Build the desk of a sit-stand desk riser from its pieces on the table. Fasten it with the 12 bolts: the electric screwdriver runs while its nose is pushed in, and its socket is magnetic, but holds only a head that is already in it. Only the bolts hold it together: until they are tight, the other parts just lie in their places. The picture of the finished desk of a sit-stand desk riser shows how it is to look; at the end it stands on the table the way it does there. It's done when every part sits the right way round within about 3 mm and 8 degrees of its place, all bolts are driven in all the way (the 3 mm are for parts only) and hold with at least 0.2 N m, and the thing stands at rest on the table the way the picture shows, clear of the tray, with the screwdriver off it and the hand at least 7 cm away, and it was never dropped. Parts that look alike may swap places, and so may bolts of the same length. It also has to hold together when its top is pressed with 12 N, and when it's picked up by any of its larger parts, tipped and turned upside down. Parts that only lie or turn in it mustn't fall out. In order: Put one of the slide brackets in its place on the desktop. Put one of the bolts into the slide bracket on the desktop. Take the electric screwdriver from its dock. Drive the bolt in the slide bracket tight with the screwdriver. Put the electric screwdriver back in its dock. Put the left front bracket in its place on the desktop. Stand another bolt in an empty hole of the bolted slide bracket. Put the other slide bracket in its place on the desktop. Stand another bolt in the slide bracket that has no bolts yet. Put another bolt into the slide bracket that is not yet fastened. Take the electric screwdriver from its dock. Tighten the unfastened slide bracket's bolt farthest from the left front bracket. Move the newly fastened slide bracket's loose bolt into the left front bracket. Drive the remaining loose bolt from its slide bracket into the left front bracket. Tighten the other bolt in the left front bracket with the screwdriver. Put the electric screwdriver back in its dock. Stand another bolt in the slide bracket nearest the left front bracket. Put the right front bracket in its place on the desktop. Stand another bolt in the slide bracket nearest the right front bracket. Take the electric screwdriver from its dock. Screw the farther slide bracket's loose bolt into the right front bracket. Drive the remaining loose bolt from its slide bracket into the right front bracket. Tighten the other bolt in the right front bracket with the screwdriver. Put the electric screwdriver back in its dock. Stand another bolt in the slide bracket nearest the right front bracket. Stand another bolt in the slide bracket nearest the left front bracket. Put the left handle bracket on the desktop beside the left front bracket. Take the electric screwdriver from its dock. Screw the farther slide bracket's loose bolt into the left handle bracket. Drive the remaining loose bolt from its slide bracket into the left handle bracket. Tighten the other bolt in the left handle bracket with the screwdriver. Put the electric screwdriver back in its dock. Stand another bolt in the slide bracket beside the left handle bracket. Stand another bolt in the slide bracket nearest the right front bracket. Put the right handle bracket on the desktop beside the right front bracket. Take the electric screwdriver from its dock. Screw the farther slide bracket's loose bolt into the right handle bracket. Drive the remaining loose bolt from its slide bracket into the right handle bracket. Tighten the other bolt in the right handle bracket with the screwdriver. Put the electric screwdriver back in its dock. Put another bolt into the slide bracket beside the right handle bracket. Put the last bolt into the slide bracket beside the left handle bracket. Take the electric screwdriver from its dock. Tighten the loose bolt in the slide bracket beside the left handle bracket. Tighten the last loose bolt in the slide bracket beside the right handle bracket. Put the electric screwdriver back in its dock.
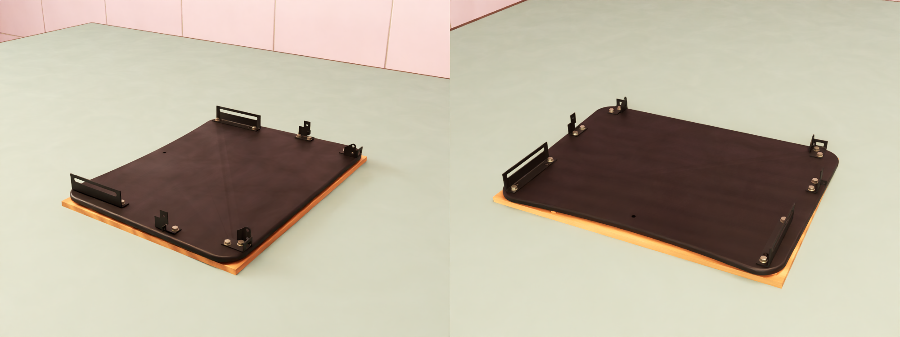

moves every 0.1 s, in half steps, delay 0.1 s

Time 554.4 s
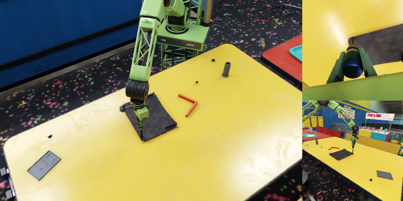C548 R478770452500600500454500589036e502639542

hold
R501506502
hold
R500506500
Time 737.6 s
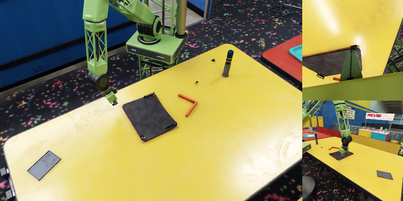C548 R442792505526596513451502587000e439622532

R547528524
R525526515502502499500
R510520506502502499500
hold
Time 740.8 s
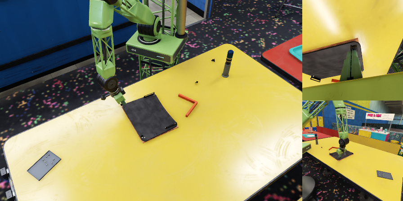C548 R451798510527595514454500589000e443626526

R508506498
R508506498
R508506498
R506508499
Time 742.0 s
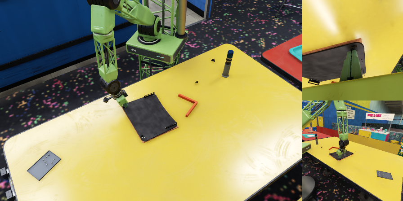C548 R454803509527595514454500589000e444630522

R498504501
R500504500
R500504500
R500504500
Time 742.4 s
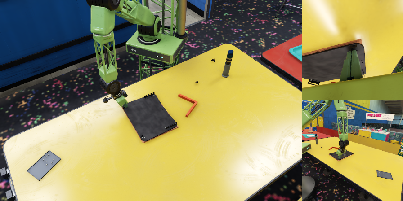C548 R454804509527595514454500589000e444630521

hold
R500500500
hold
hold
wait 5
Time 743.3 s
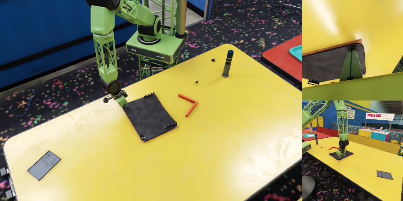C548 R454804509527595514454500589000e444630521

hold
hold
hold
R500502500
R499502498500500500514
R499502498500500500503
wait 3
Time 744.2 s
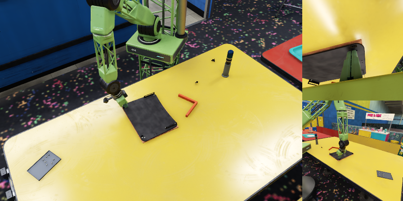C548 R454804509527595514454500589000e444631521

hold
hold
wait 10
R500490500
R498480501
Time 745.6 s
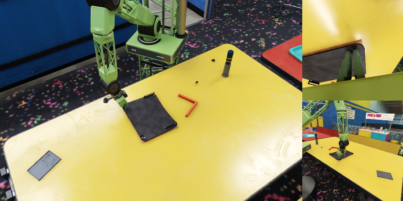C548 R454804509527595514454500589008e444631521

R498476501
R499480498
R500488500
R500496500
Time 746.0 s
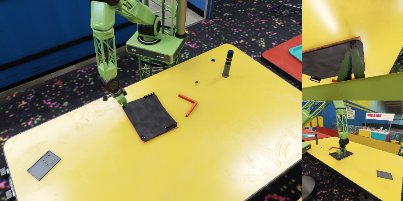C548 R453799509527595514454500589008e444627524

hold
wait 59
R497498499500502500500
R491492491497506499500
R482486482497514499500
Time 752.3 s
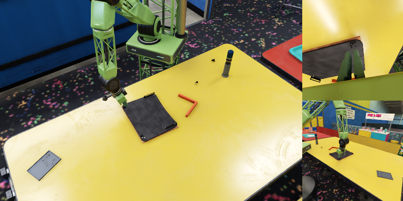C548 R453799509527595514454500589008e444627525

R469480468495522498500
R460476457494528496504
R453474449493534495500
R451476444492536493500
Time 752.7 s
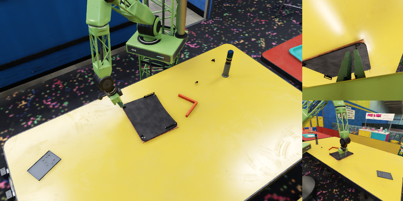C548 R447795503530595506468504595013e440624529

R447478445492536493500
R446480448492534493503
R445482446491534491500
R444484443491536491503
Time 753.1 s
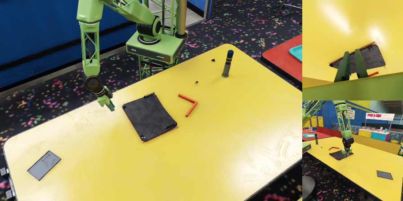C548 R436790491535593493494510599015e432624533

R445486440491536491500
R446488437490534489500
R446490437490532489500
R444490438491534486504
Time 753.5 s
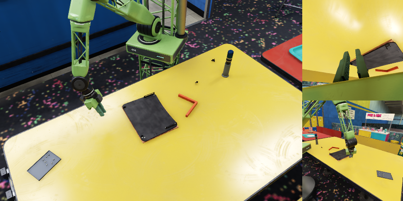C548 R424787478538590477521515596018e424626535

R444494438491534486500
R441500437489534485500
R438502435489532485500
R436502435489532485504
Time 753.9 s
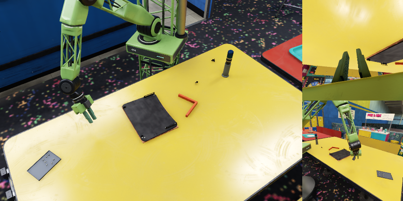C548 R411785464539584462546518587022e416631535

R438506435489532485500
R439508434488532484500
R437512433487530482500
R435514434487530482500
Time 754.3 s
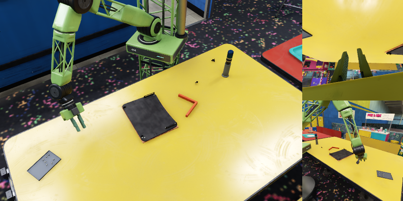C548 R398786450538576447567517572026e407640532

R435518434487530482500
R436520431487530482500
R434522427487530482500
R435524429485530483500
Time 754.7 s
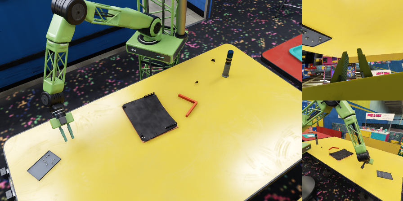C548 R383790436534565432583512554026e399652528

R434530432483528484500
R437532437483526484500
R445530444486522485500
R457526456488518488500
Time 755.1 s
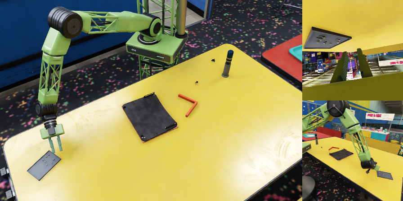C548 R369796421527553420594505535026e392667523

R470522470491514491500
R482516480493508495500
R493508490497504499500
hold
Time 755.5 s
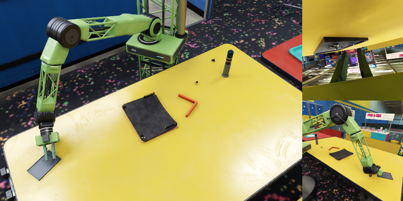C548 R361800414523546414597500525026e388677520

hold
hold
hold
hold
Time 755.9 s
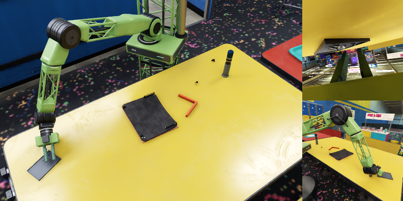C548 R361800414522546414597500525026e388677520

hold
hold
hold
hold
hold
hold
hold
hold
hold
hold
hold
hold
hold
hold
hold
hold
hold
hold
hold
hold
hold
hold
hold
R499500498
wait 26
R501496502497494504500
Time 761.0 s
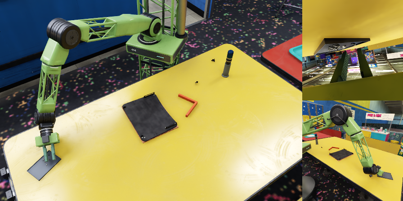C548 R361800413522546414597500525026e388677520

R501490502497488508500
R501486502496482515500
R503484501495478518500
R501486502494474520500
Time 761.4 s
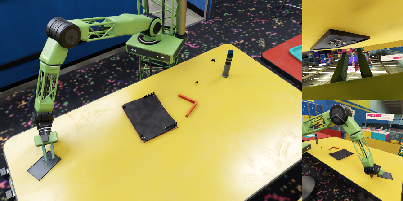C548 R361798414527546415593509534026e388677520

R502486504495470522500
R504486503493470523500
R503486501493470523500
R503488501494470520500
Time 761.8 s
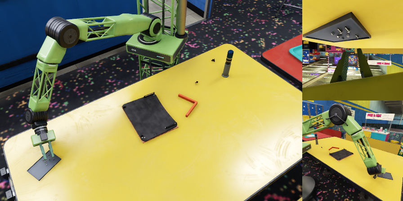C548 R362795414536548420581526552026e386677522

R503488501494470520500
R504490503493470523500
R504490503493470523500
R501490502495470522500
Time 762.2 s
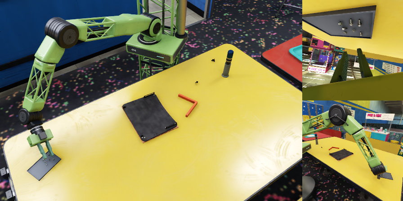C548 R363793415545551427562541567026e385677522

R501492502495470522500
R503492501495470522500
R504492503495470522500
R504492503497470521500
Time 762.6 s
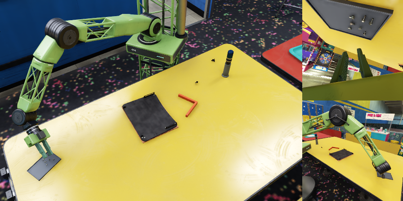C548 R363791415552557436537552577026e385678522

R502492504497470521500
R502494504497470521500
R499494503497470521500
R501496502497470521500
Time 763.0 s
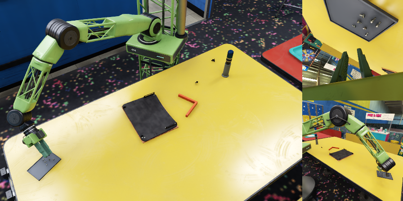C548 R363789416555564447510558581026e386679521

R502496504497470521500
R500496504499468521500
R500496504499468521500
R501500502500470522500
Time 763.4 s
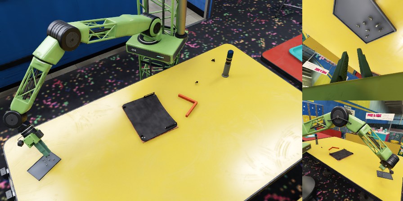C548 R363789417555572459482559579026e388680519

R501496502501468521500
R502498504501468521500
R499502503501468520500
R500498504502468519500
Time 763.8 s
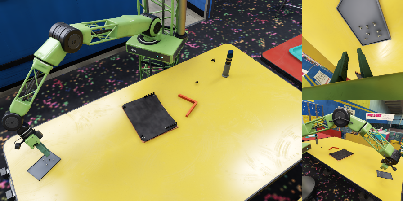C548 R364788418551581472455554571026e391680516

R497502504505468520500
R499500503505468520500
R501502502505468520500
R500502504505470520500
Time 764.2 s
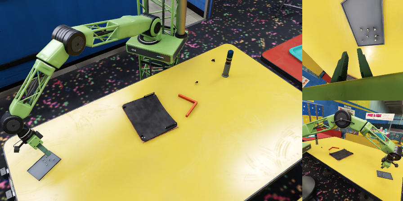C548 R363788418544588486432544559026e394682513

R500502504507470519500
R499502503507468519500
R499506503509468520500
R498504505511468519500
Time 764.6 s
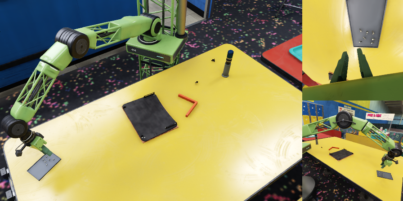C548 R363789419533594499415530542026e399683509

R499504503510468517500
R497506504510468517500
R497502504513468518500
R499504503515468517500
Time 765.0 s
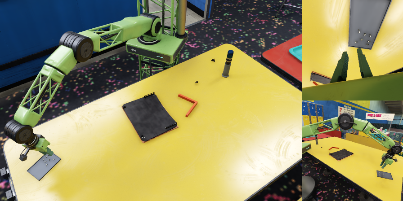C548 R362790420519597513404516522026e404686505

R499508503515470517500
R497506504515470517500
R499506503517470516500
R497508504519470516500
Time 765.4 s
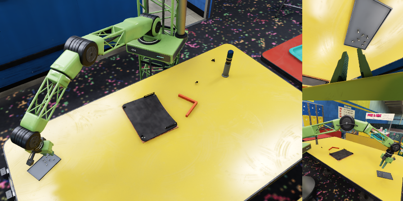C548 R362791421502596526400503500026e410689500

R497508504519470516500
R499506503519470516500
R499508503521472516500
R497510504523472516500
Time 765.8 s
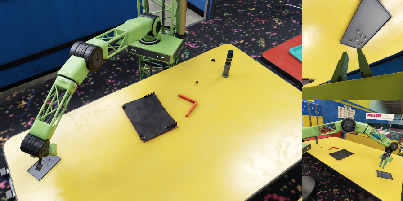C548 R361792421485591538403493477026e416693495

R499510503523472516500
R497508504523474516500
R499510503524474513500
R498514501524474513500
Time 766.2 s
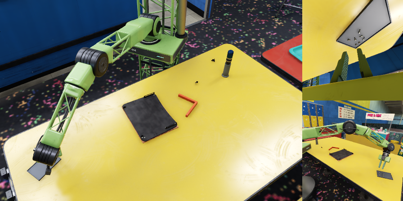C548 R361794422467581548411489457026e423699491

R497512504525476515500
R500510500527476514500
R500512500528476513500
R498512501527476514500
